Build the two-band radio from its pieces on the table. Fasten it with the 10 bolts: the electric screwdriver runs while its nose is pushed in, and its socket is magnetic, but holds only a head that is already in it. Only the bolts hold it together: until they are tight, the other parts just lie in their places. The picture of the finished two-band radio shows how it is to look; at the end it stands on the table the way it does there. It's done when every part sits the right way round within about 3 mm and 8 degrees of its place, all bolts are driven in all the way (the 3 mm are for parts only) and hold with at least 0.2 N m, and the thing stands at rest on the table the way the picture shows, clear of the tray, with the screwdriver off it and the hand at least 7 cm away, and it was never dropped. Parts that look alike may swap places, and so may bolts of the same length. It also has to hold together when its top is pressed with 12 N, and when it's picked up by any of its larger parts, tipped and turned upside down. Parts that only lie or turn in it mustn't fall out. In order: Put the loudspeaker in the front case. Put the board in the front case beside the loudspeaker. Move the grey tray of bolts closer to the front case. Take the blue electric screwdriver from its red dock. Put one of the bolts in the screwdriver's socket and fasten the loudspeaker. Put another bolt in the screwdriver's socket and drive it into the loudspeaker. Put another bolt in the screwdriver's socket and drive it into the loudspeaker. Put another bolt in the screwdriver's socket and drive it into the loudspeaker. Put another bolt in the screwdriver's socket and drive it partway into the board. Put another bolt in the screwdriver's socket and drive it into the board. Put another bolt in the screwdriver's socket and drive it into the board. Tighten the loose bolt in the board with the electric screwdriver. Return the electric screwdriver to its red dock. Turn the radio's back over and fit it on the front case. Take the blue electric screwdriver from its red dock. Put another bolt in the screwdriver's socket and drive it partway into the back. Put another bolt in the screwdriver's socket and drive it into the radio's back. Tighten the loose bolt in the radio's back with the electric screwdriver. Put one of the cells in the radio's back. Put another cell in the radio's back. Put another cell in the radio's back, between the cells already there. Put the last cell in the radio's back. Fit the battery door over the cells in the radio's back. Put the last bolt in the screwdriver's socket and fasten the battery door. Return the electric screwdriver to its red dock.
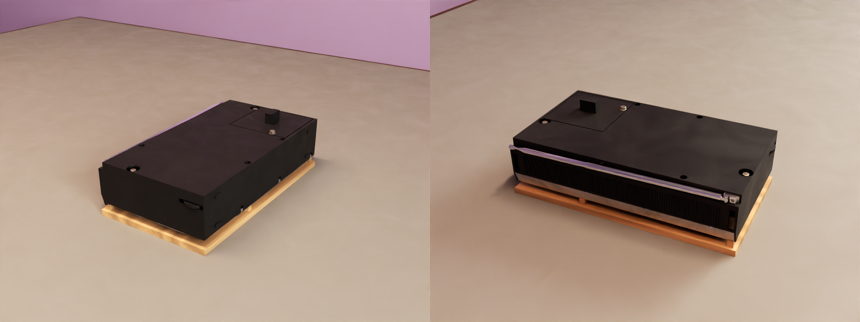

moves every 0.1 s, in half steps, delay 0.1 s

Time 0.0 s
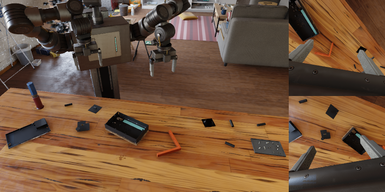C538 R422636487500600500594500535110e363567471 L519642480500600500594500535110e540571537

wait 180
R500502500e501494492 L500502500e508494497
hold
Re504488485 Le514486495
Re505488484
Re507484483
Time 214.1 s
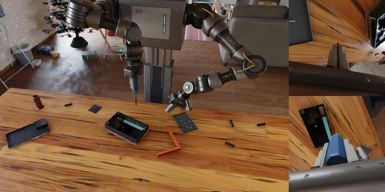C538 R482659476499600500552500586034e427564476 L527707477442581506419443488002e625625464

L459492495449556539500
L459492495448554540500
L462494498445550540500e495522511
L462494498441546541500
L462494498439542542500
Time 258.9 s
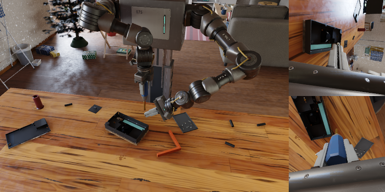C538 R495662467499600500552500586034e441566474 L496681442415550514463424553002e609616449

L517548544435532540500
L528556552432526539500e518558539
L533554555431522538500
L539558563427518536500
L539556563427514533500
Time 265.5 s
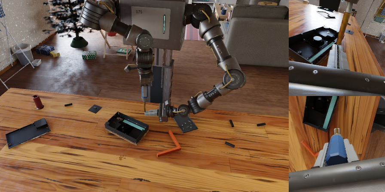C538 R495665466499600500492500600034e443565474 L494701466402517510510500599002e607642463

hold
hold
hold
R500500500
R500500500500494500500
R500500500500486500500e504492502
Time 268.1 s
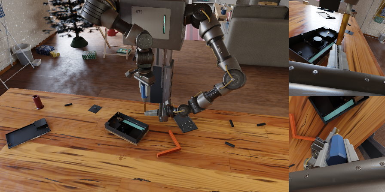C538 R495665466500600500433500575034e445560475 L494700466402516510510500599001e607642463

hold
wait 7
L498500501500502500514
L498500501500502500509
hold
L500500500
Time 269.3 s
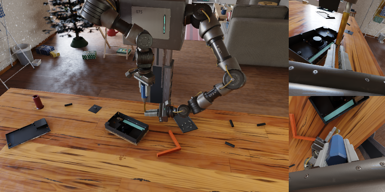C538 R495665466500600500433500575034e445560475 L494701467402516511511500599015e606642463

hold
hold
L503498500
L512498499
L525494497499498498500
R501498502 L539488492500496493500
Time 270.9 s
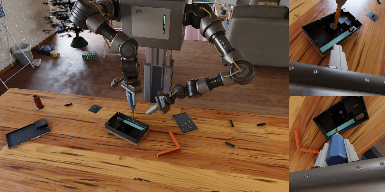C538 R478671454500600500434500575034e433565475 L498696461422561488484500599000e608626453

R501540502
R501516502
hold
R500498500
L500500500
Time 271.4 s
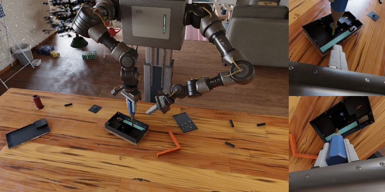C538 R478681454500600500433500575034e434572473 L498696461422562488484500599000e608626453

hold
hold
hold
hold
hold
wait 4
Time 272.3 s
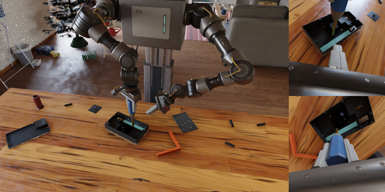C538 R478681454500600500433500575034e434572473 L498697461422562488484500599000e608626453

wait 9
R497496500
R497498500
R499500498
hold
R501498502
hold
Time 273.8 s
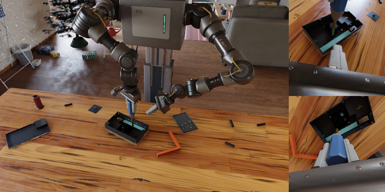C538 R477681453500600500433500575034e434573473 L498697461422562488484500599000e608626453

R498498504
R496498501
R496500498
R500500497
R504498499
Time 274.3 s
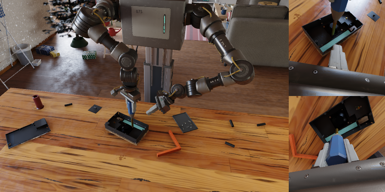C538 R477682453500600500433500575034e434573473 L498696461422562488484500599000e608626453

R504500502
R500500503
hold
R497500500
hold
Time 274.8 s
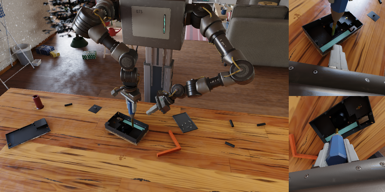C538 R477682453500600500433500575034e434573473 L498697461422562488484500599000e608626453

R500500500
hold
hold
hold
hold
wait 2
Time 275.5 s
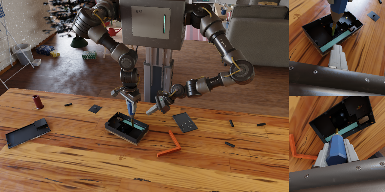C538 R477682453500600500433500575034e434573473 L498697461422562488484500599000e608626453

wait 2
R500500503
hold
R500500503
R498500501
R497500500
R499500498
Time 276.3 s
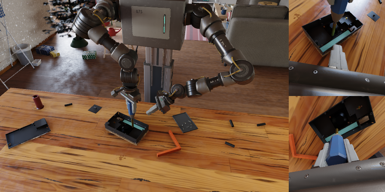C538 R477683454500600500433500575034e434574473 L498697461422562488484500599000e608626453

hold
R500500500
R501504502
R501508502
R500510500
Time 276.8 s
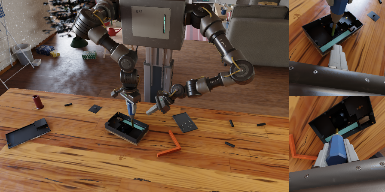C538 R477684453500600500433500575034e434575473 L498696461422562488484500599000e608626453

R498514501
hold
hold
hold
R500508500
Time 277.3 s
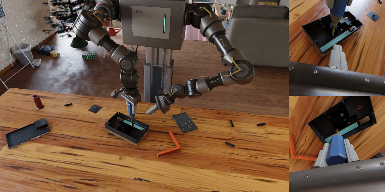C538 R477685454500600500433500575034e434575473 L498696461422562488484500599000e608626453

hold
hold
hold
R500508500
hold
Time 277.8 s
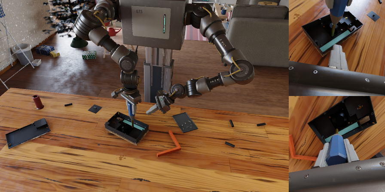C538 R477685453500600500433500575034e434576473 L498696461422562488484500599000e608626453

R500510500
hold
hold
hold
hold
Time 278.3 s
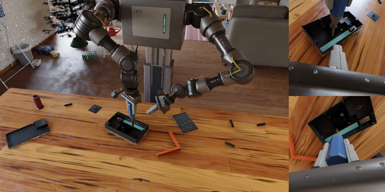C538 R477685453499600500433500575034e435576473 L498696461422561488484500599000e608626453

hold
R498510501
hold
hold
hold
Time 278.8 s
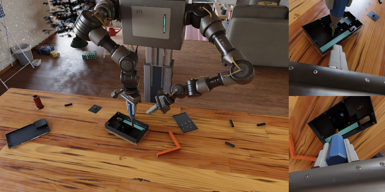C538 R477685454500600500433500575034e434576473 L498696461422561488484500599000e608626453

hold
R497508500
hold
hold
hold
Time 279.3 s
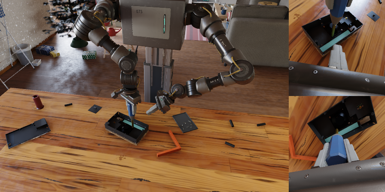C538 R477685453500600500433500575034e434576473 L498696461422562488484500599000e608626453

L493506497
R500508500 L484514495
L470524492
L460530492
L455532493
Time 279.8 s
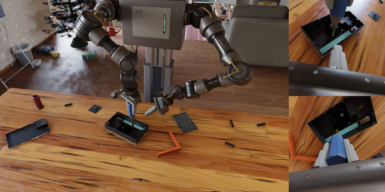C538 R477685453500600500433500575034e434576473 L495699460422562488484500599000e604628453

R498508501 L460530492
L471524494
L485520496
R500508500 L493516497
L497514500
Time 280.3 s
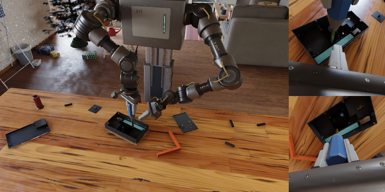C538 R477686453500600500433500575034e434576473 L487706459422562488484500599000e595634453

L498512501e490502497
R498508501 L500512500
R498508501 L499510498
L499508498
R500508500
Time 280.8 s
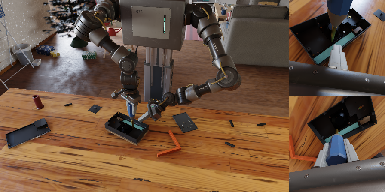C538 R477686453500600500433500575034e434576473 L486708459422561488484500599000e594634453

R500510500 L503508500
hold
hold
R498508501
hold
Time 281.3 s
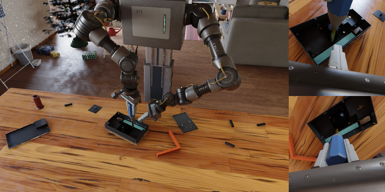C538 R477686454500600500433500574034e434577473 L486708459421561488484500599000e594634453

hold
hold
hold
R497506500
R497500500
R498490501
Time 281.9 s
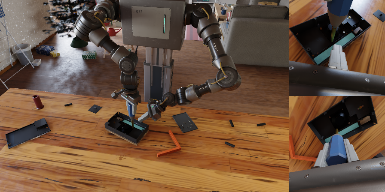C538 R477686454500600500433500575034e434577473 L486708459421561488484500599000e594634453

R498482501
R500474500
R500464500e502468503
R501464502
R501476502
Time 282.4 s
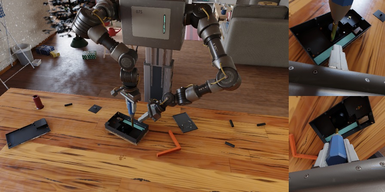C538 R477680454499600500433500575034e434571474 L486708459422561488484500599000e594634453

hold
hold
hold
hold
hold
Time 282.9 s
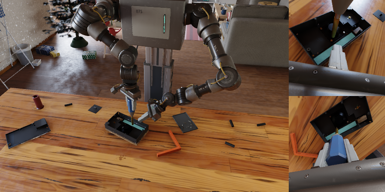C538 R477678454500600500433500575034e433570474 L486708459421561488484500599000e594634453

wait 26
R500492500 L506504501
R500480500 L510492503
R499460506500502500500 L521470505
R502436520500506500500 L535442507
R505430531500520500500 L553434508506496498500
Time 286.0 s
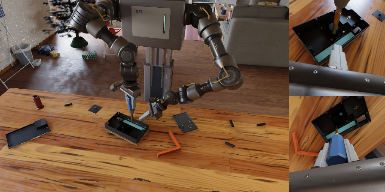C538 R477673454500600500434500575034e433568474 L489705459422562488484500599000e596633453

R509444536500542500500e491462511 L573448511521484492500
R507464534502562499500 L578474512538470487500
R508476531502568499500 L571496510549458482500
R506480532502570499500 L562508507556448479500
R507482537501570502500e498494501 L557512508557442476500e499458481
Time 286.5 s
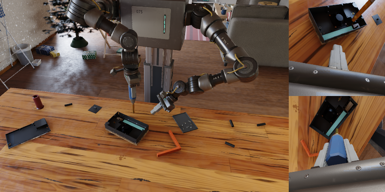C538 R479662462500600500472500596034e429560477 L506696462431571489462477590000e610621452

R508480539500570500500 L556512509554438476500
R508480539500568500500 L559512509550436476500
R507482537502566499500 L559512509547434476514
R505482534502562499500e500492503 L557512508544432475510e472464476
R504484529500552500500 L554510506540430473500
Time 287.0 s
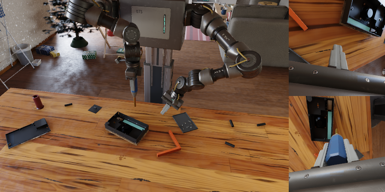C538 R481658472500600500530500595034e428560477 L520699464452587492419458541005e609613448

R504488522500538500500 L556510506536428471500
R502492513501522502500 L557508508532428472500
R502496506 L560508508529426472500
R501498502500504500500 L562508507524424472500
L561510505520422470500e456478480
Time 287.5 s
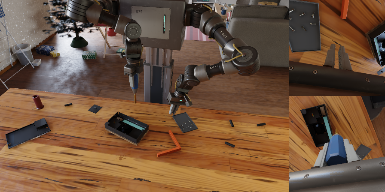C538 R482656475499600500551500586034e429558477 L534701466476597496406476474010e602605443

L562514507516424471500
L566520509512428472500
L561530510508444477500
L550546508504468485500
L534552505
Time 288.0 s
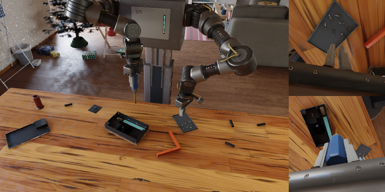C538 R481656475500600500552500585034e428558477 L551707468499600500434500425010e597606442

L515544504
L501528502
L498514501
hold
hold
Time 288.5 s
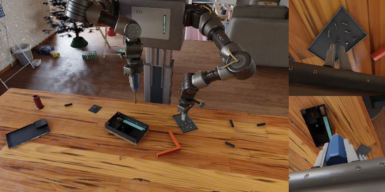C538 R481656475499600500552500585034e428558477 L553714468500600500435500424010e598611443

hold
hold
hold
hold
hold
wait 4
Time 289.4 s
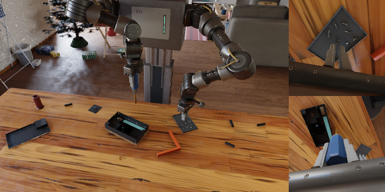C538 R482656475499600500552500585034e428558477 L553714468500600500434500424010e599611443

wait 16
L498504501500502500500
L498516501500504500500e506518508
L498528501500506500500
L500534500
L498528501
L498518501
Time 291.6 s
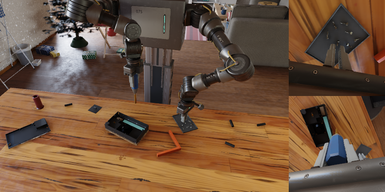C538 R482656475499600500552500585034e428558477 L552719468500600500432500426010e599615445

L498510501
L500504500
L500502500
hold
hold
L500502500500500500496
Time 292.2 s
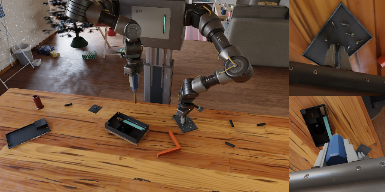C538 R482656475499600500552500585034e428558477 L552722468500600500432500426010e599617446

hold
L500502500500500500496
hold
L500502500500500500497
hold
hold
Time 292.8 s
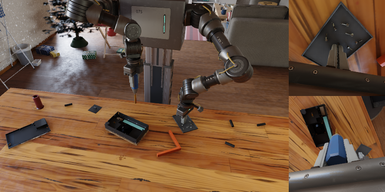C538 R481656475499600500552500585034e428558477 L552722468500600500432500426002e599617446

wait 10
R500500500 L500496500
R500504500 L502484499
R501510502 L494464499
R501512502 L482442503501502502500
R501510502 L466436505500514507500
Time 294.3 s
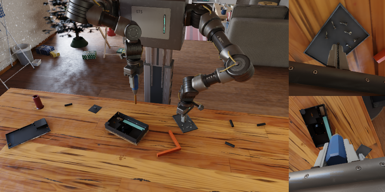C538 R482658475499600500552500585034e428559477 L551717468500600500432500426002e599615445

L451450508500540520500
L443472510497562534500
L446488507493570542500
L452496505489570543500
L454496504483570545500
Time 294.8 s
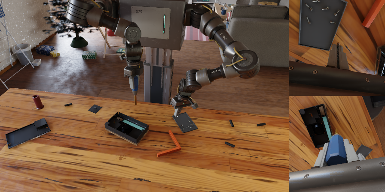C538 R482659475499600500552500585034e429561477 L538708470474597503409477466002e609612448

L451496504479568545500
L451496504474566546500
L451494504469562545500e540524535
L452494502464560546500
L452494502460558547500
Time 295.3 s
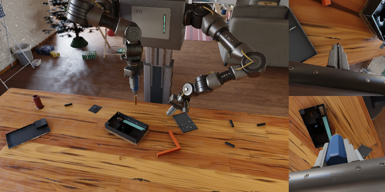C538 R482659475499600500552500585034e429561477 L527707471445584506419445520002e619617455

L454494504455556547500
L454492504452552547500
L454490504448548548500
L455490506446544549500e492538516
L456488507444540548500
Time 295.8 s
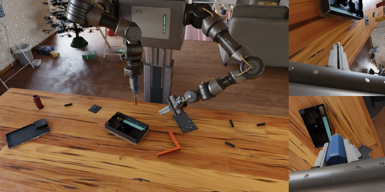C538 R482659475499600500552500585034e429561477 L515705472420559509464441572002e622625461

L456488505441536548500
L458488503438530547500
L454490504436524549500
L444488508439518545500
L433488509450512536500
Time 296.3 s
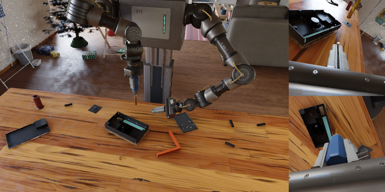C538 R482659475499600500552500585034e429561477 L504702473404528510505481598002e617636465

L429488507471506521500e442536495
L431490508489502508500
L433488507
L440488506
L454490504
